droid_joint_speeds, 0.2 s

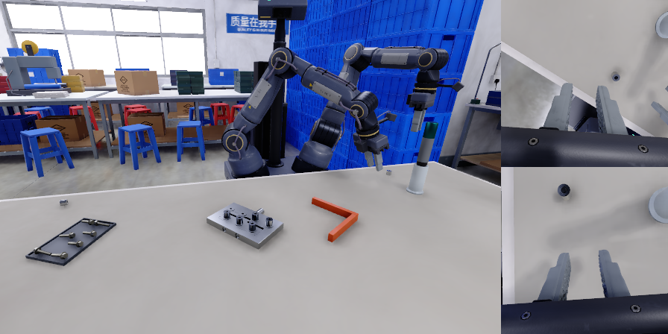R joints -71 51 -34 82 37 56 -68, 365 230 57, -3 40 -92, 100 8 0, 30. L joints -24 -6 -37 93 -23 87 17, 332 401 172, 1 0 -100, 50 -86 1, 25. Torso joints 309. Base. Camera 1078 -380 369, -91 21 -36, 23 97 0

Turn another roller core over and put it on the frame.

[-0.03, 0.10, 0.33, 0.06, 0.54, -0.65, -0.06, 0.72, 0.00, 0.00, 0.00, 0.01, 0.00, -0.02, 0.00, 0.77, 0.005, 0.000, 0.000, 0.00]
